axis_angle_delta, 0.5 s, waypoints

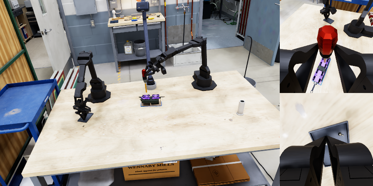R 381 -552 15, 2 -1 -100, -57 -82 -1, 2. L 257 -57 268, 19 -80 -57, -97 -23 -1, 30. Camera 1719 -132 1003, -85 1 -52, 7 99 -9

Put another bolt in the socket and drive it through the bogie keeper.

right position: 0.0 0.0 0.0; gripper: 0.0
left position: -0.1 0.0 -0.8; rotation: -0.96 -0.26 -0.02 0.5; gripper: 2.0
